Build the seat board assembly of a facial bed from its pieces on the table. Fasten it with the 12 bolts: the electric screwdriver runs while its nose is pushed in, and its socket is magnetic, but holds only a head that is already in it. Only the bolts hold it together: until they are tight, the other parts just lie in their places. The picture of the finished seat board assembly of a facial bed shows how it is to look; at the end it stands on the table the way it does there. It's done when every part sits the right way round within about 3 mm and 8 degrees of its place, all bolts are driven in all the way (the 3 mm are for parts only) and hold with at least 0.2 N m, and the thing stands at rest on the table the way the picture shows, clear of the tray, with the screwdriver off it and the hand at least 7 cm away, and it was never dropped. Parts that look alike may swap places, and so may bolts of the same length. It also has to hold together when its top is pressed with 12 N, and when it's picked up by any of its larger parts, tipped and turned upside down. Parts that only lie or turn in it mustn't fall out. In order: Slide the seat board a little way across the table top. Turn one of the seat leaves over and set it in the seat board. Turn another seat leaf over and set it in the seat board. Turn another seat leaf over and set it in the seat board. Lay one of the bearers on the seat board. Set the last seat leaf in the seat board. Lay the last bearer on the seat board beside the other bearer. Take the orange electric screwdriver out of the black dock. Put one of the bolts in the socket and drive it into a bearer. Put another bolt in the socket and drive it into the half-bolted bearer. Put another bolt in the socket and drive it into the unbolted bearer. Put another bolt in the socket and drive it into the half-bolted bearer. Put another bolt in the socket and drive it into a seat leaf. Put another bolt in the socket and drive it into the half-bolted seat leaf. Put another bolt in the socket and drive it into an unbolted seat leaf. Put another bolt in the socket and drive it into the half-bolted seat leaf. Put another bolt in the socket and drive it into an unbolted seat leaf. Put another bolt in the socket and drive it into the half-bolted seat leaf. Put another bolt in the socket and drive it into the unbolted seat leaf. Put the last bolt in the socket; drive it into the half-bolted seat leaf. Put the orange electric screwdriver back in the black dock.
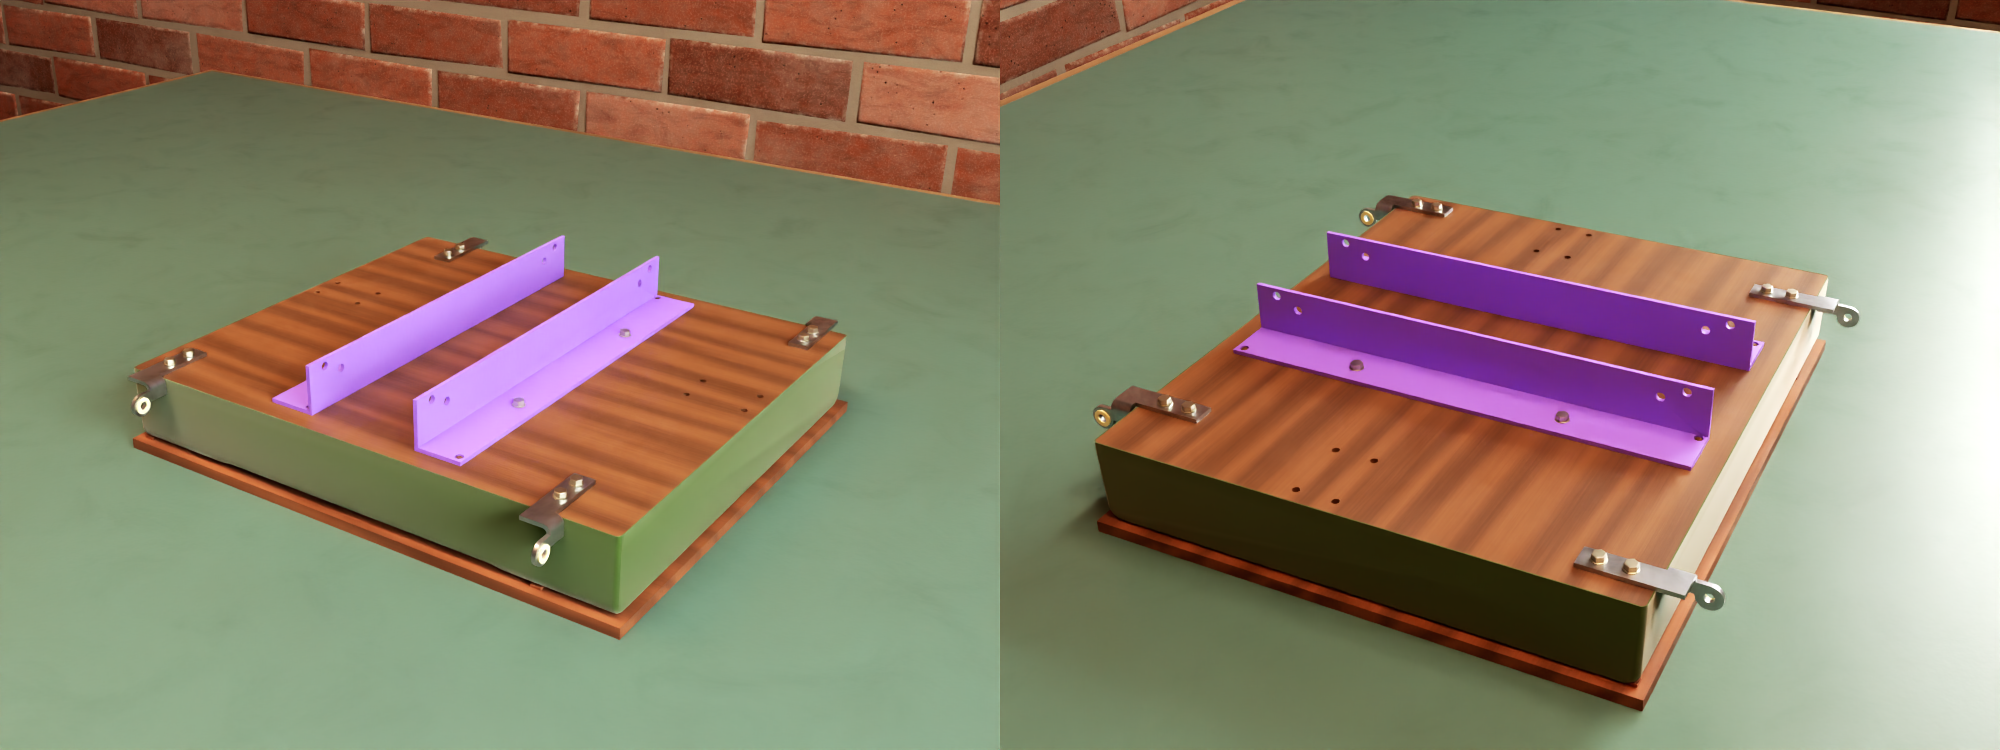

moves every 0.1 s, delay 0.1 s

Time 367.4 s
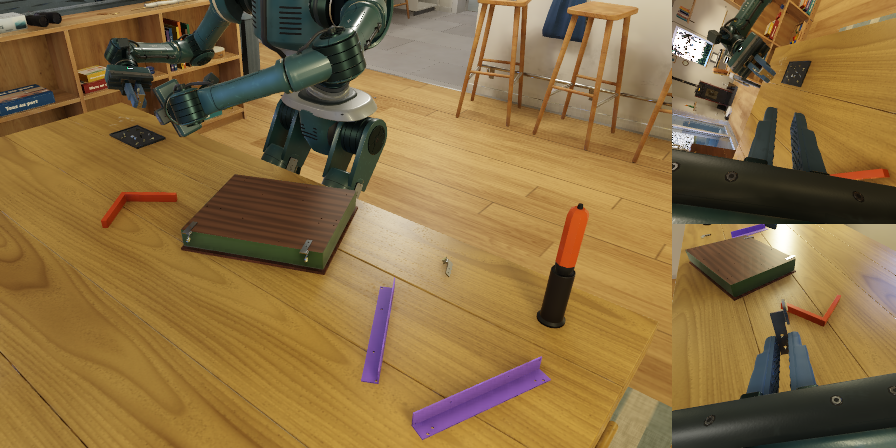C532 R377625595545536418420474445011e393620703 L406611555456529585547588494016e503572512

R533481464478498501500 L493484530530494478500
R531483467480499501500 L493486526528496480500
R523486475484499501500 L494489520522497485503
R516491483489499500500 L497493514514499489500
R508496492495500500500 L499496507507500494496
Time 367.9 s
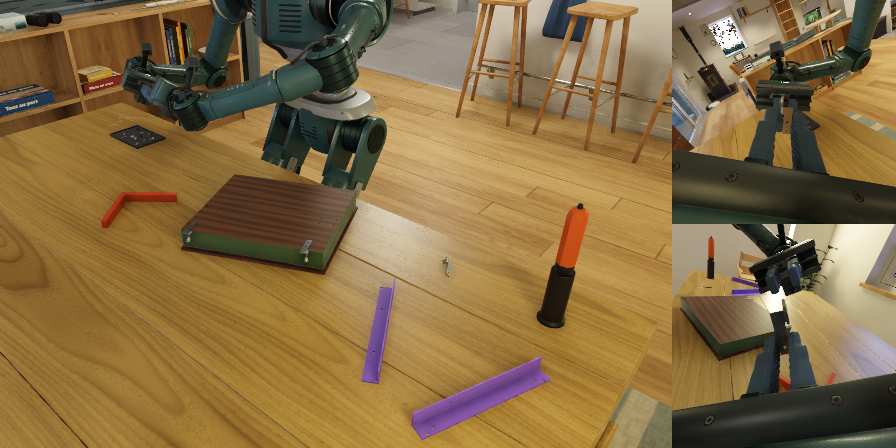C532 R393615577548503412423453457011e404633689 L402604569452501588574555539018e499577513

hold
R500500500500500500500
hold
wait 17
L500500501
L498500504
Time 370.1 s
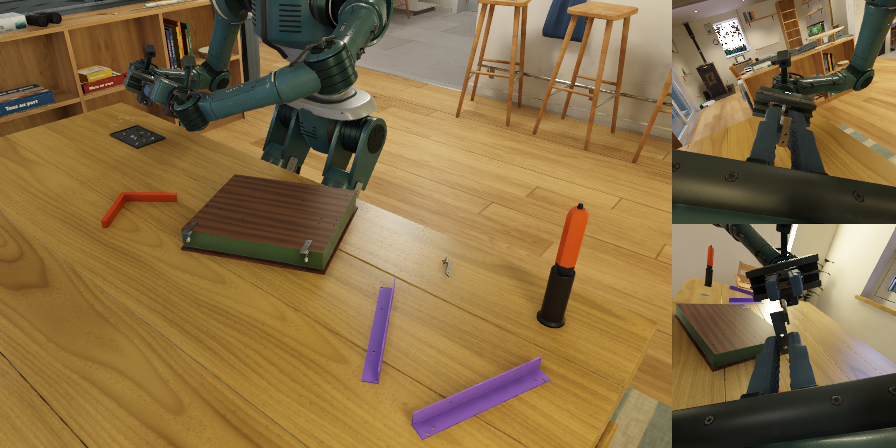C532 R395614575548499412423451459011e406634686 L402603571452498588576549542014e499578514

L496501507
L493501512
L491501515500499500500
L492500515
L494500512e492499502
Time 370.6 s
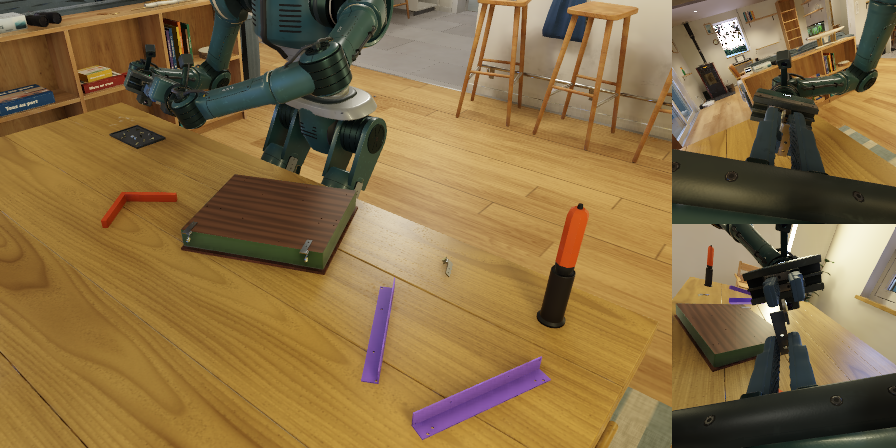C532 R395614575548499412423451459011e406634686 L399603576452498588576549543014e496579515

L496500509
L497500506
hold
hold
L500500500500500500486
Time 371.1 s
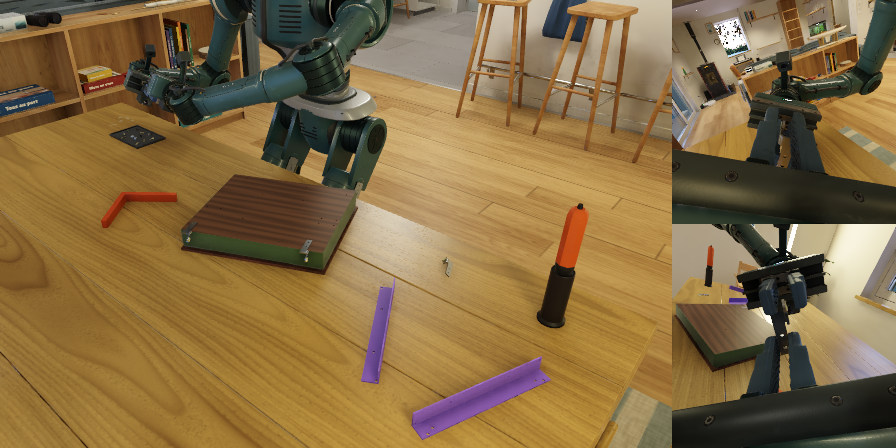C532 R395614575548499412423451459011e406635686 L397603580452498587576549543014e493579515

hold
hold
hold
hold
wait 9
R500500500500500500509
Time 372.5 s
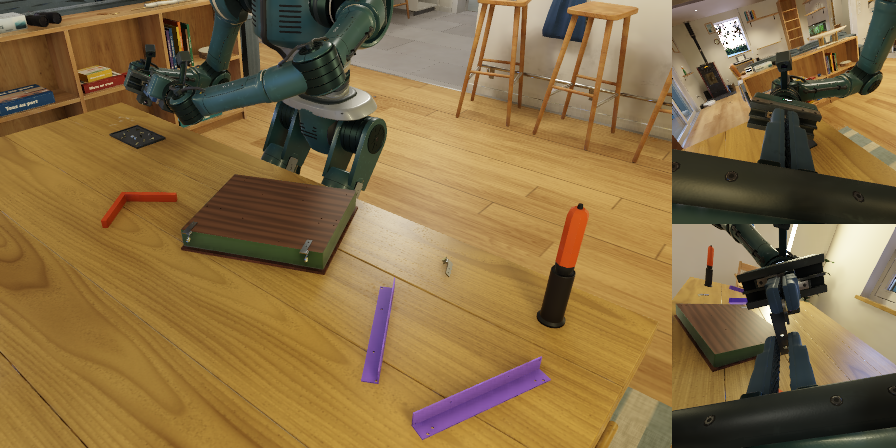C532 R395614575548499412423451459011e406635686 L397603580452498587576549543002e493579515

hold
R500500500500500500515
R500500500500500500509
hold
hold
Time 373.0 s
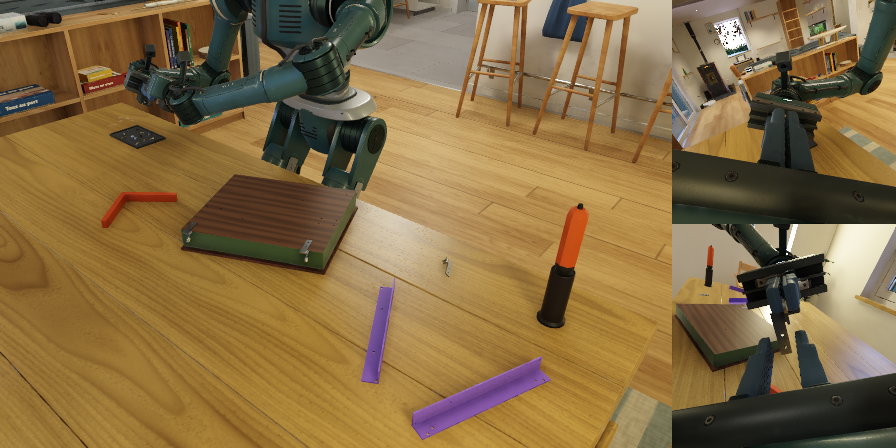C532 R395614575548499412423451459022e406635686 L397603580452498587576549543002e493579515

R499500502
R497500506
R494500511 L501501498
R491500517 L502501496
R491499518 L506503494498500499500
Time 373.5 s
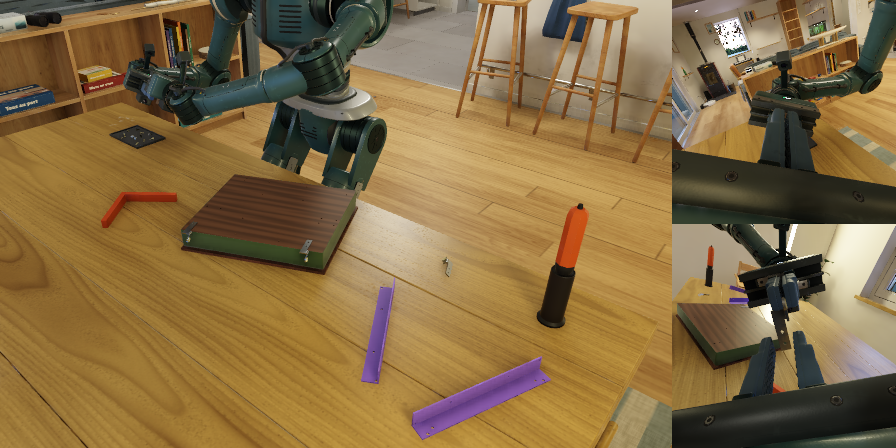C532 R394614577548499412423451459020e406634688 L397603580452498587576549543002e493579515

R492499514 L513509491492500497500
R495500509 L520517490485501494500
L526527491476502491500
L532534491469502489500
L536537489466503487500
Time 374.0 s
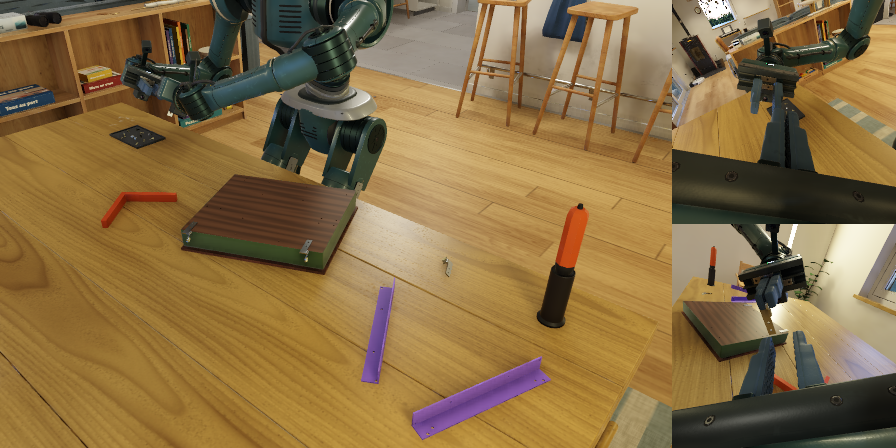C532 R390614584548499412423451459020e406632693 L406611575453522586581550531002e499569512

L538539488465504486500
L538539487464504485500
L536535487467504486500
L531528488473504488500
L526522490478504489500e473468529
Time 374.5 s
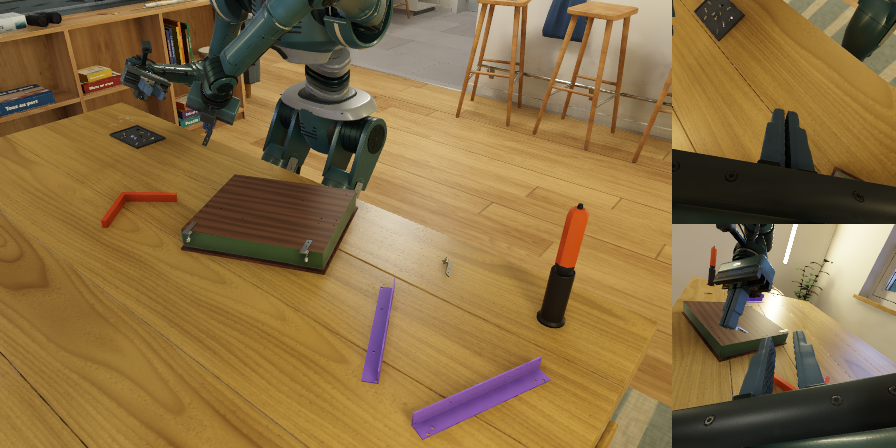C532 R390614584548499412423451459020e406632693 L426631569470578555593538496002e493536520

L524519491480504490500e480484519
L524520491480504490500e482494513
L523522491479503490500e479500513
L522523491480503490500e476504514
L519523492483503491500e477510510
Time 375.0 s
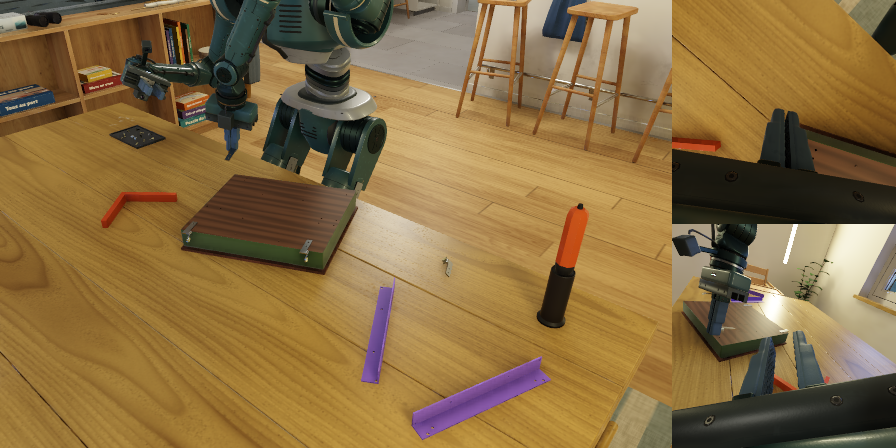C532 R390614584548499412423451459020e406632693 L439643564490597521597514479002e481528531

L516523493487502493500e480516504
Re503502498 L509519496492501497500e488516500
L502512498
L500506500
hold
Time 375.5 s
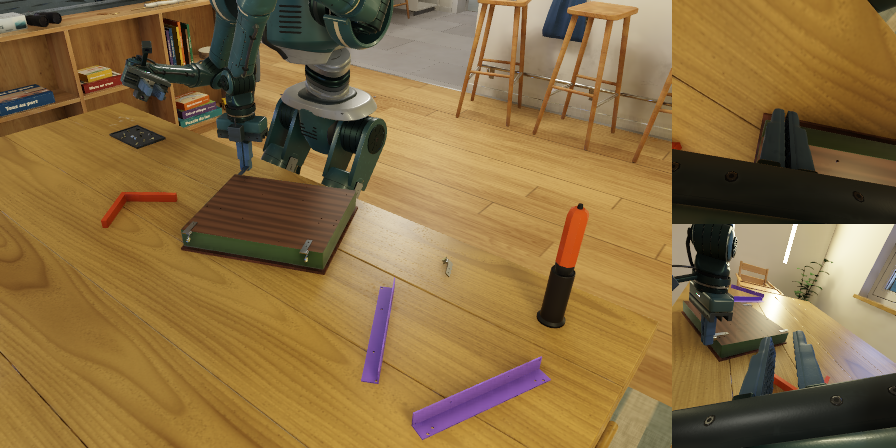C532 R390614584548499412423451459020e407633692 L446654561500600501597500474002e473534533

hold
hold
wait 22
L501501499e503503496
L503501498
L505502498501500500500e507506491
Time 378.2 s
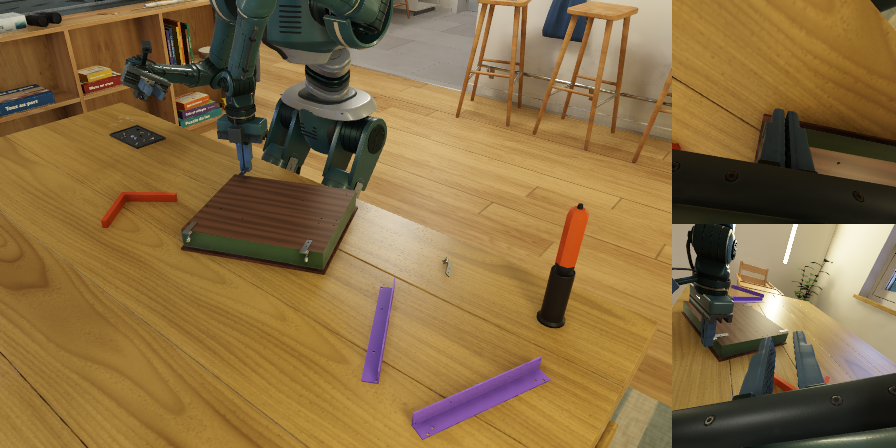C532 R390614584548499412423451459020e407633692 L446655561500600501597500474002e473535532

L506504497
L504505497e508509490
L502505497
L501504498501500500500e506509492
L500503499e506509492
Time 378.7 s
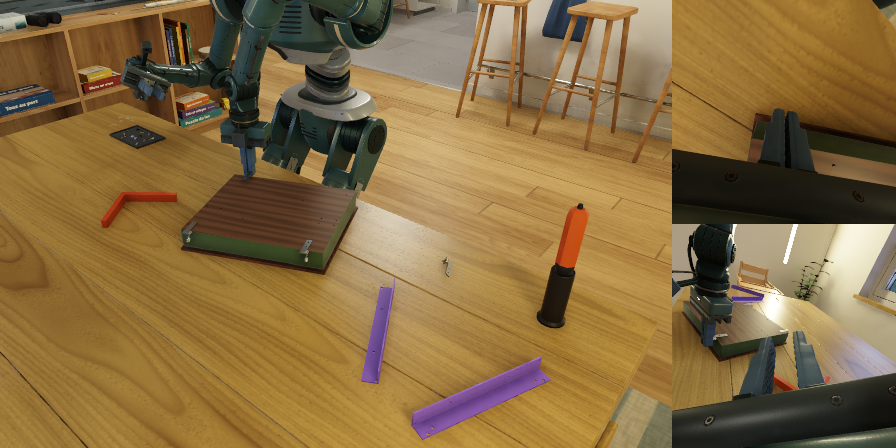C532 R390614584548499412423451459020e407633692 L448657559500600502597500474002e476539528

Le505509493
Le505507495
L500501500
hold
hold
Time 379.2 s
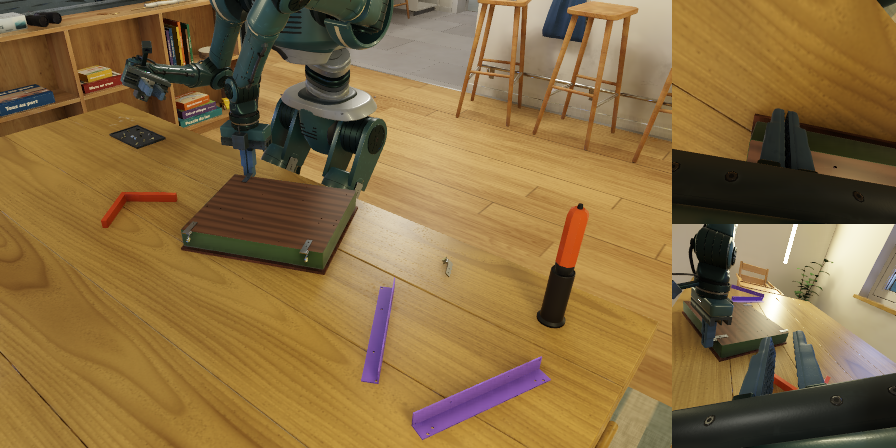C532 R390614584548499412423451459020e407633692 L448657559500600503597501474002e479542525

hold
hold
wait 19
Le503505496
Le506508493
L500500500e507508493
